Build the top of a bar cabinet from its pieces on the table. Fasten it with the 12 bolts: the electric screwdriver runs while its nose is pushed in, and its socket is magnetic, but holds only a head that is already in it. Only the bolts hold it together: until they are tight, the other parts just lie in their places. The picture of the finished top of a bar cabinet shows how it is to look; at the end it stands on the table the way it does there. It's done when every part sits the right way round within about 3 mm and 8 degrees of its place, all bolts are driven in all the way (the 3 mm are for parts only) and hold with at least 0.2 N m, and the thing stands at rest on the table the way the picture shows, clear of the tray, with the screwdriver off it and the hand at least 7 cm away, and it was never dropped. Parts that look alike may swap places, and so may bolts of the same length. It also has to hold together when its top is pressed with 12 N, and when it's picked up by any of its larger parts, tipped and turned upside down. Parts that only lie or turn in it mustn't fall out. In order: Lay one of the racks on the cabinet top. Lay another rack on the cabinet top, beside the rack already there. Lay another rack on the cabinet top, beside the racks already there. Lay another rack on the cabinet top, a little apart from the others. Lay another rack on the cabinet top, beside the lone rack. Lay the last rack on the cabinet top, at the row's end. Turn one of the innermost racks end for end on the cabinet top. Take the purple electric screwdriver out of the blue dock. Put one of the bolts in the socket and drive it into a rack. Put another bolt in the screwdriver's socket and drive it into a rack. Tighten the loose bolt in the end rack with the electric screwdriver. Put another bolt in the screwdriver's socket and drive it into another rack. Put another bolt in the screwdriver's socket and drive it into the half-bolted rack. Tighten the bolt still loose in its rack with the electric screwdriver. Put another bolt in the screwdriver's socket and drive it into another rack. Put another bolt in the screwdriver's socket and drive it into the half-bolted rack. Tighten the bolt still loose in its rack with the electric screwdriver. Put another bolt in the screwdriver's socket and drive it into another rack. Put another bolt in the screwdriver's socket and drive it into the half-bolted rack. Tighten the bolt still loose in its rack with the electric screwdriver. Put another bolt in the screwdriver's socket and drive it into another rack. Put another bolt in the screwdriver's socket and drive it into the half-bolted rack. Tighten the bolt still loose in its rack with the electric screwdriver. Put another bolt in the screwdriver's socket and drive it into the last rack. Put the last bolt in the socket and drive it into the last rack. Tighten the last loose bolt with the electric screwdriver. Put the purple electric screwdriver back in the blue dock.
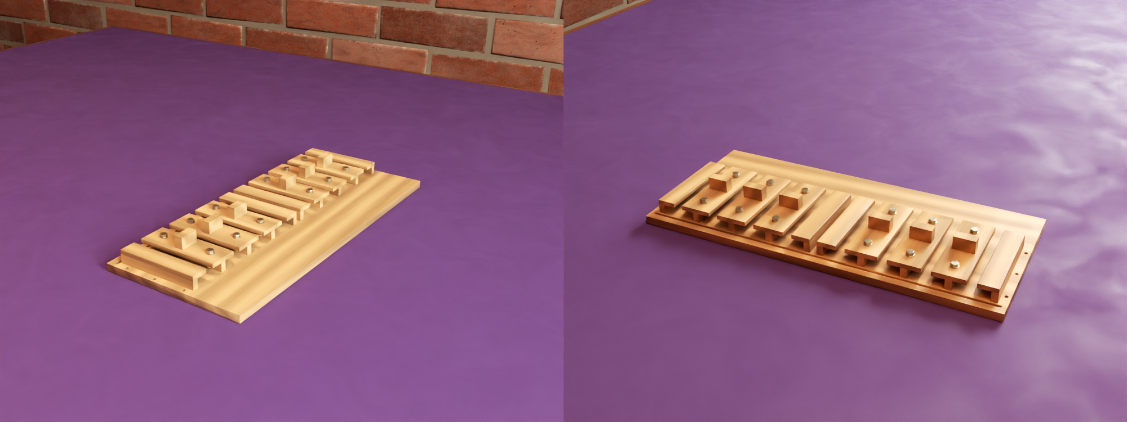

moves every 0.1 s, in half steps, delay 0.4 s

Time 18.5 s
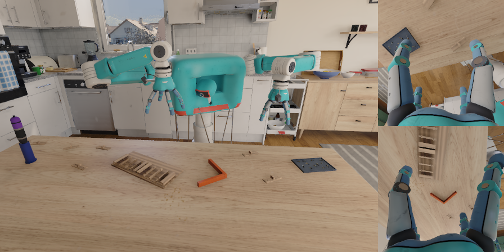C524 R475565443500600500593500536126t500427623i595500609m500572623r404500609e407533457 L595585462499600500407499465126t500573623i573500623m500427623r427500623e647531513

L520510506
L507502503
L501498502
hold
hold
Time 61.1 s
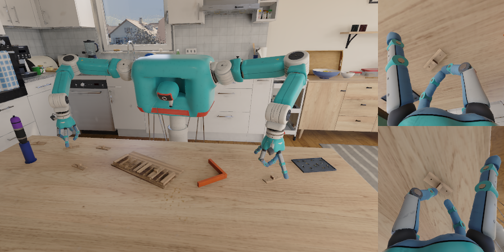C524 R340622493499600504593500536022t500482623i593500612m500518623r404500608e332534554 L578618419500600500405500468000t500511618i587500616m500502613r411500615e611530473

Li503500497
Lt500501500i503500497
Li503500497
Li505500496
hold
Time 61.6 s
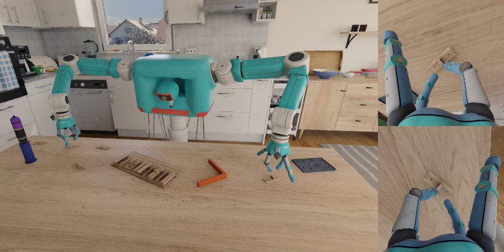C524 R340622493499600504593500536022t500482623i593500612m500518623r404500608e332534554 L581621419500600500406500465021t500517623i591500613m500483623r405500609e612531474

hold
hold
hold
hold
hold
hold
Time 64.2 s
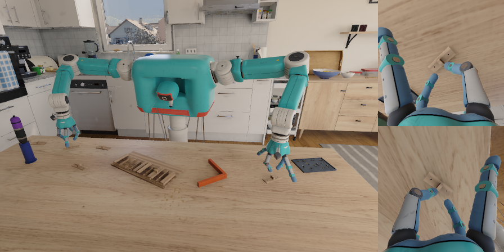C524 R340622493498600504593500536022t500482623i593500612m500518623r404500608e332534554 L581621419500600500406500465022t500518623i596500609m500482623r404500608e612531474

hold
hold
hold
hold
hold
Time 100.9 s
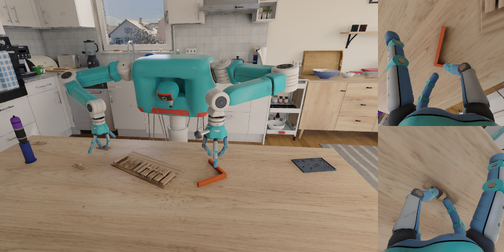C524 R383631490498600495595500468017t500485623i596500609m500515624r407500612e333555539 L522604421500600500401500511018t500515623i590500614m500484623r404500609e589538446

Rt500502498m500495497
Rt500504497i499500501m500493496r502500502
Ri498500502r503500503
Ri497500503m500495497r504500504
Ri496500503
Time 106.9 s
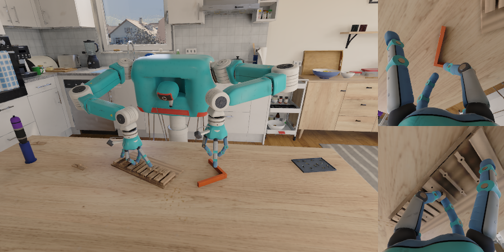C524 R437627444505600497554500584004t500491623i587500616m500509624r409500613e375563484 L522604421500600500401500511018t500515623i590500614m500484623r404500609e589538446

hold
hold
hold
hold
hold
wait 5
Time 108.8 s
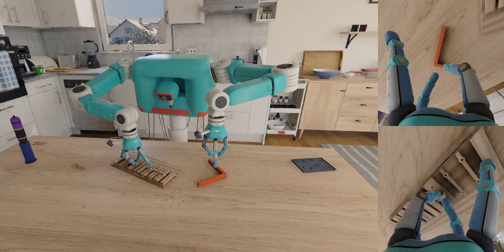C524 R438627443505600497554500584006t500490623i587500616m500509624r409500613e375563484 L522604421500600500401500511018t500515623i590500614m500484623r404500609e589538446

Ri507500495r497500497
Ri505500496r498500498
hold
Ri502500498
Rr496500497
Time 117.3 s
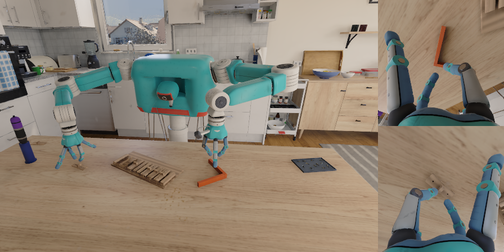C524 R372624448500600500589499454022t500482623i595500610m500518624r410500614e343557513 L522604421500600500401500511018t500515623i590500614m500484623r404500609e589538446

R503504501
hold
hold
hold
hold
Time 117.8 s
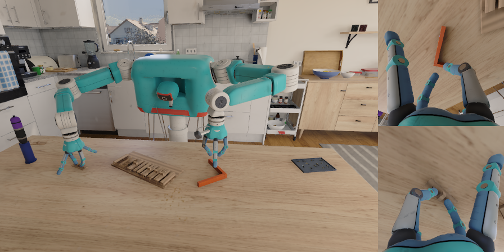C524 R371631448500600500589500454022t500482623i595500610m500518624r410500614e344559513 L522604421500600500401500511018t500515623i590500614m500484623r404500609e589538446

Rm500501500
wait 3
Rt500505500i501500499m500495500r494500495
hold
Rt500505500r494500495
Rt500505500i502500498m500494500
Rt500505500m500495500
Rt500505500m500495500
Rt500501500m500494500
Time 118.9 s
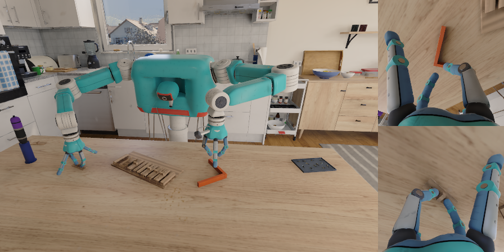C524 R372631448500600500589500454017t500486623i594500610m500515623r407500612e344560512 L522604421500600500401500511018t500515623i590500614m500484623r404500609e589538446

Rm500494500
Rt500504498i502500498m500495497r501500500
R499494503t500506497i499500500r503500502
R499488503t500508497i499500501m500495497r503500503
R500474500i499500501m500494497r504500504
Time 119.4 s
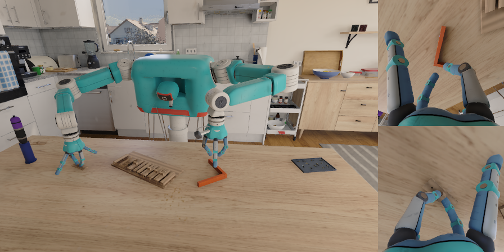C524 R371631448500600500589500454006t500491624i594500611m500510624r404500609e344560512 L522604421500600500401500511018t500515623i590500614m500484623r404500609e589538446

R502464499m500493497r504500503
R509458501500494500500t500505498i499500500m500492496r504500503
R518458504501486502500t500504498r502500501
R537460503500472500500r503500502
R555464503500460500500i496500503r503500502
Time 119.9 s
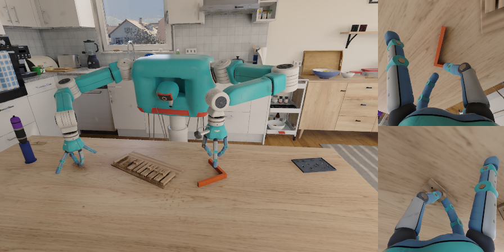C524 R371629448500600500589500454004t500492623i591500613m500510624r406500611e343559513 L522604421500600500401500511018t500515623i590500614m500484623r404500609e589538446

R571470501500450500500
R582472501500442500500
R586476502500438500500
R587478504500438500500
R586486502500440500500
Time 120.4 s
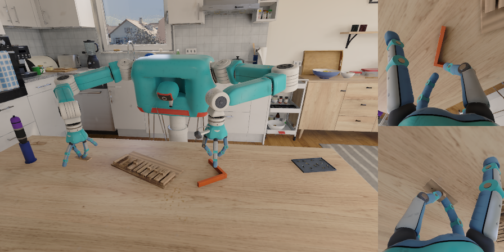C524 R379619448500600500596500472004t500492624i590500613m500509624r412500615e344555510 L522604421500600500401500511018t500515623i590500614m500484623r404500609e589538446

R586492502502438499500
R586498502500438500500
R585504504500440500500
R585508504500440500500
R584510503500440500500e555502458
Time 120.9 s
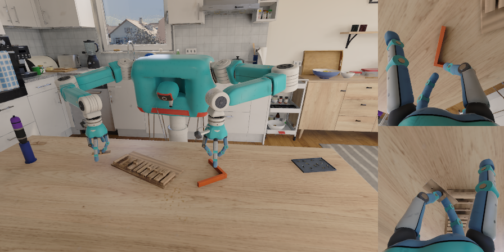C524 R402614448500600500596500527004t500492624i586500616m500509624r413500615e351554500 L522604421500600500401500511018t500515623i590500614m500484623r404500609e589538446

R566516501500454500500
R542524503500470500500
R520526503499484498500
R506520500
R501512502
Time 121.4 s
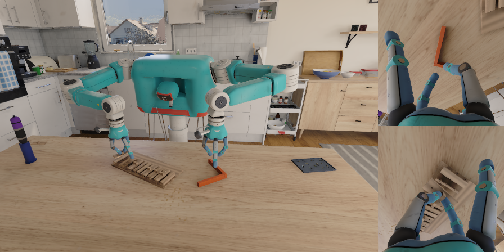C524 R424616448500600500566500575004t500492624i586500616m500509624r413500615e364556488 L522604421500600500401500511018t500515623i590500614m500484623r404500609e589538446

hold
hold
hold
hold
hold
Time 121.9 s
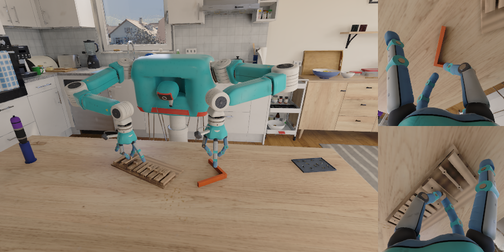C524 R430622449500600500554500584004t500492624i586500616m500509624r413500615e369559486 L522604421500600500401500511018t500515623i590500614m500484623r404500609e589538446

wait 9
R500500500m500492496
R500506500
R501512502
R500510500
R500508500
R500506500
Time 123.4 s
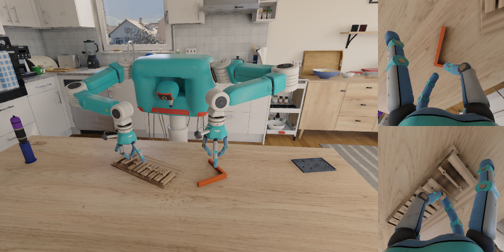C524 R430622449500600500554500584004t500492624i586500616m500509624r413500615e369560486 L522604421500600500401500511018t500515623i590500614m500484623r404500609e589538446

R501504502
hold
R501498502
R501498502
hold
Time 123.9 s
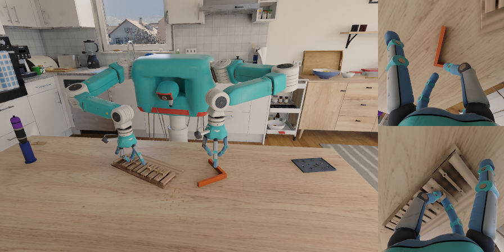C524 R430626448500600500554500584004t500492624i586500616m500509624r413500615e369561486 L522604421500600500401500511018t500515623i590500614m500484623r404500609e589538446

hold
hold
hold
hold
hold
hold
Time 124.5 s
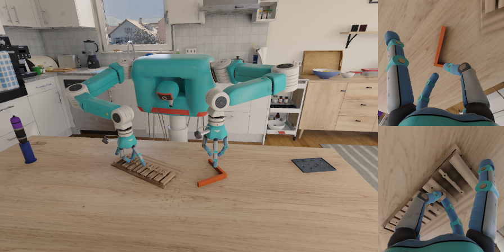C524 R430627448500600500554500584004t500492624i586500616m500509624r413500615e369562486 L522604421500600500401500511018t500515623i590500614m500484623r404500609e589538446

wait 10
Rt500502499m500496498
Rt500501500m500499500
Rt500498500m500502500
Rt500497500m500503500
Rt500496500m500504500
Rt500494499i503500498m500506499r497500498
Ri506500495m500504499r494500496
Rt500497499i508500494r493500495
Ri507500494r494500495
Ri505500496
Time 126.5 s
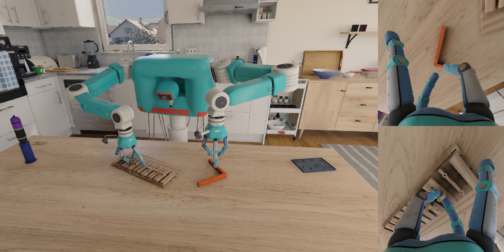C524 R430627448500600500554500584011t500488624i586500616m500512624r413500615e369562486 L522604421500600500401500511018t500515623i590500614m500484623r404500609e589538446

Ri502500498r498500498
Ri503500497r497500497
hold
hold
Ri502500498
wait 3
Ri502500498
hold
hold
Ri502500498
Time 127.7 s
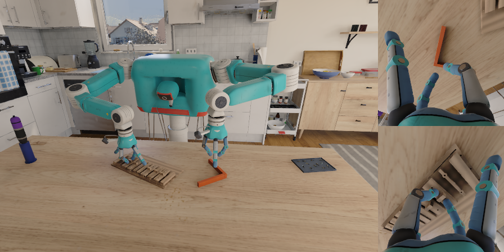C524 R430627448500600500554500584018t500484623i592500612m500515623r407500611e369562486 L522604421500600500401500511018t500515623i590500614m500484623r404500609e589538446

hold
Ri502500498
Ri505500496
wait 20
R501490502
R501482502
R501472502
R497466503
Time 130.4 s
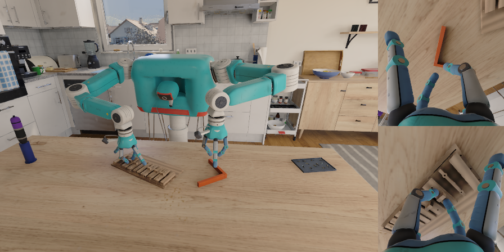C524 R430627448500600500554500584018t500484623i596500609m500515623r407500611e369562486 L522604421500600500401500511018t500515623i590500614m500484623r404500609e589538446

R491464505501502502500
R480466510501504502500t500498500m500502500
R466472517500508500500
R447480524500512500500
R429488533500516500500
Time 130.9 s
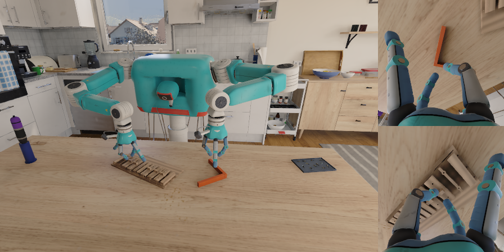C524 R429621449500600500555500584018t500484623i596500609m500515623r407500611e368559486 L522604421500600500401500511018t500515623i590500614m500484623r404500609e589538446

R417494540500520500500
R408496541500520500500
R406498540500520500500
R405498542500522500500
R405498544500522500500
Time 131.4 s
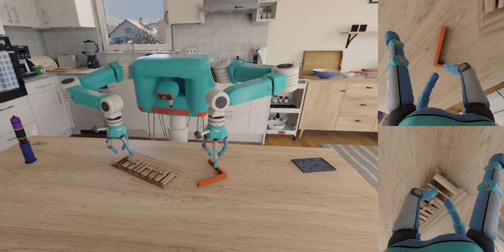C524 R416617455500600500563500578021t500483623i596500609m500517623r407500611e358556493 L522604421500600500401500511018t500515623i590500614m500484623r404500609e589538446

R405498542500522500500
R405498542500520500500
R405498542500520500500
R405498542500522500500
R405498542500522500500
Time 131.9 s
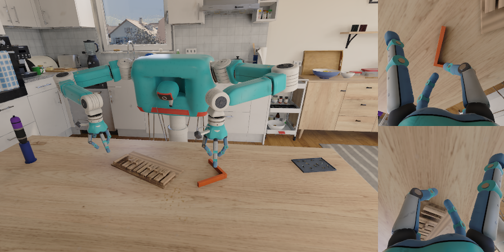C524 R391617466500600500577500564022t500482623i596500609m500517623r407500611e341551514 L522604421500600500401500511018t500515623i590500614m500484623r404500609e589538446

R405498542501520502500
R405498542501520502500
R405496542500522500500
R405498542500522500500
R405498542500522500500
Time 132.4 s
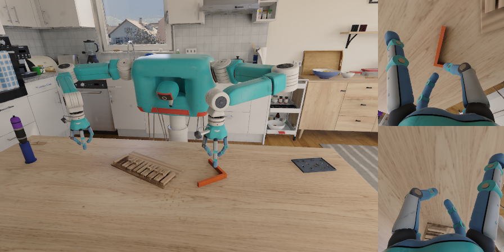C524 R365617477500600500588500547022t500482623i596500609m500517623r407500611e333543536 L522604421500600500401500511018t500515623i590500614m500484623r404500609e589538446

R404498540500522500500
R404498540500522500500
R404498540500522500500
R403498538500522500500
R403496537500524500500
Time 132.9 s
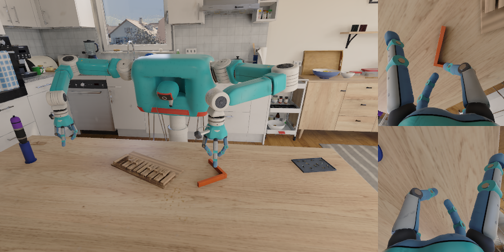C524 R339618488500600500596500528022t500482623i596500609m500517623r407500611e332535552 L522604421500600500401500511018t500515623i590500614m500484623r404500609e589538446

R402496535501522502500
R401498533501520502500e500502496
R403500532500518500500
R404498528500516500500
R412502527501514502500
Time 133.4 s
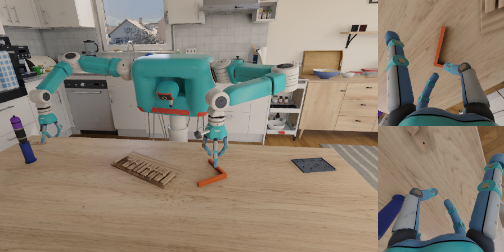C524 R313618498501600500600499507022t500482623i596500609m500517623r407500611e332531559 L522604421500600500401500511018t500515623i590500614m500484623r404500609e589538446

R442512517
R473516508500504500500
R491510504
hold
hold
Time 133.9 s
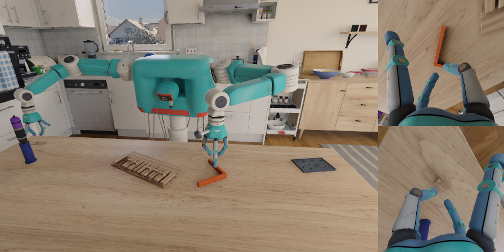C524 R288619505500600500600500493022t500482623i596500609m500517623r407500611e332536556 L522604421500600500401500511018t500515623i590500614m500484623r404500609e589538446

hold
hold
hold
hold
hold
hold
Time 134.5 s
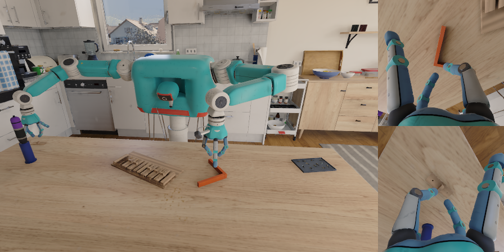C524 R286621506500600500600500492022t500482623i596500609m500517623r407500611e331539554 L522604421500600500401500511018t500515623i590500614m500484623r404500609e589538446

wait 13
R501498502
R500506500
R500516500
R500524500
R500528500
R500526500
R500520500
R501512502
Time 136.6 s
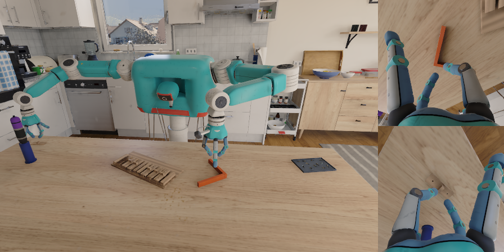C524 R286623505500600500600500492022t500482623i596500609m500517623r407500611e331540553 L522604421500600500401500511018t500515623i590500614m500484623r404500609e589538446

R501508502
hold
hold
hold
hold
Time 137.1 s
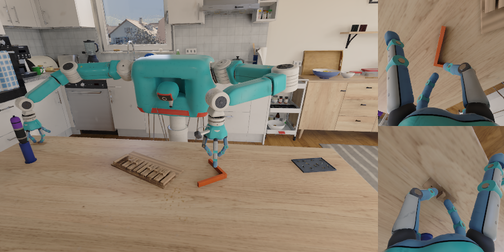C524 R286630505500600500600500492022t500482623i596500609m500517623r407500611e331544551 L522604421500600500401500511018t500515623i590500614m500484623r404500609e589538446

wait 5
Rt500505500m500495500r497500497
hold
Rt500505500
Rt500505500m500495500
Rt500505500m500495500
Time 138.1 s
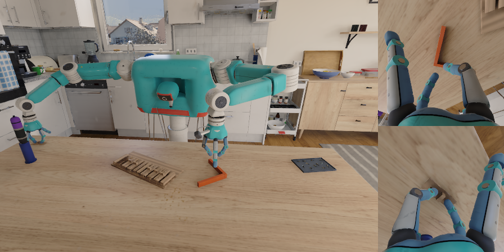C524 R286631505500600500600500492022t500483623i596500609m500517623r407500611e331544551 L522604421500600500401500511018t500515623i590500614m500484623r404500609e589538446

Rt500505500m500495500
Rt500505500m500494500
Rt500501499m500497498
Rt500503497i499500501m500494496r498500498
Ri497500502r499500500
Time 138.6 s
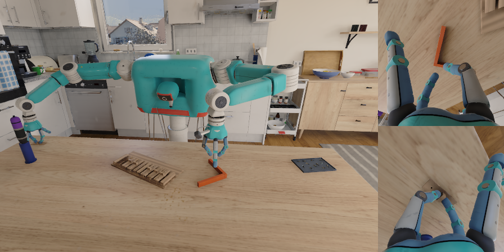C524 R286631505500600500600500492007t500490623i596500609m500511623r407500612e331544551 L522604421500600500401500511018t500515623i590500614m500484623r404500609e589538446

Rt500506498i496500503m500493497r501500500
Rm500494498r501500500
Ri495500504r502500502
Ri495500504m500493497r504500503
hold
